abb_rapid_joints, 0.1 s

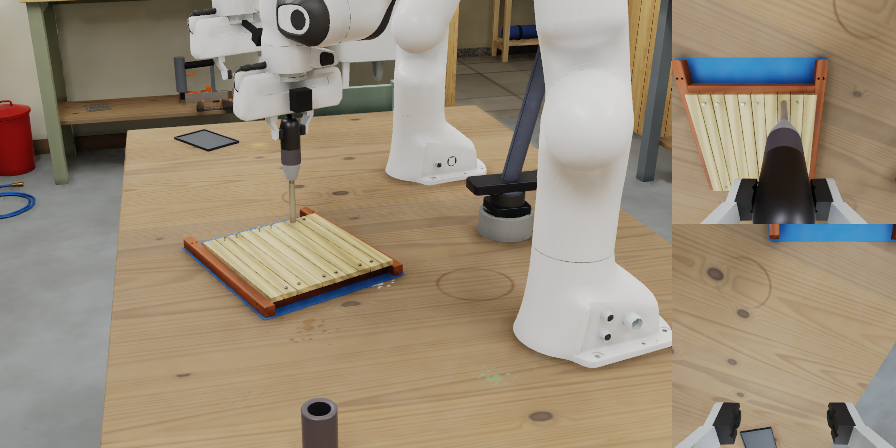R joints -23 -24 24 152 22 55 -125, 440 -331 259, -5 14 -99, 93 36 0, 60. L joints 29 10 24 127 -6 44 -12, 387 -73 206, 1 0 -100, -93 -36 -1, 36. Camera 587 1299 625, -18 -90 -40, -98 21 -2
T_ROB_R: MoveAbsJ [-22.9,-23.7,24.4,152.0,21.6,55.0,-125.2], vmax, fine, tool0;
T_ROB_R: g_MoveTo 60.2;
T_ROB_L: MoveAbsJ [29.0,9.6,24.2,127.4,-6.0,43.9,-11.6], vmax, fine, tool0;
T_ROB_L: g_MoveTo 35.9;

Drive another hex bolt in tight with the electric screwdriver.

T_ROB_L: MoveAbsJ [28.9,9.0,24.3,127.5,-5.5,44.5,-11.8], vmax, fine, tool0;
T_ROB_L: g_MoveTo 0.0;
